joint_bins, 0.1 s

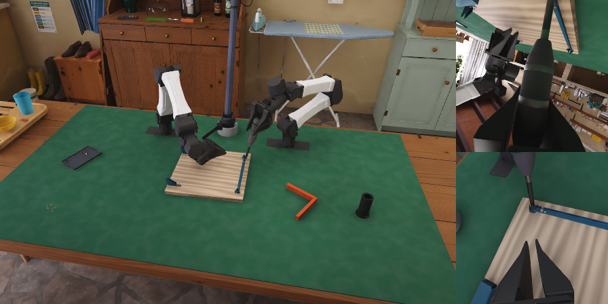R joints 35 22 110 44 45 96, 264 30 66, -37 61 -70, 86 51 -1, 12. L joints 50 -68 154 23 102 13, 229 142 159, 76 -57 -33, 55 82 -14, 35. Camera 1441 267 916, -80 -15 -58, -18 98 0

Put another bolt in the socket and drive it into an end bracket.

128 128 128 128 128 128 43 130 130 127 128 131 129 85
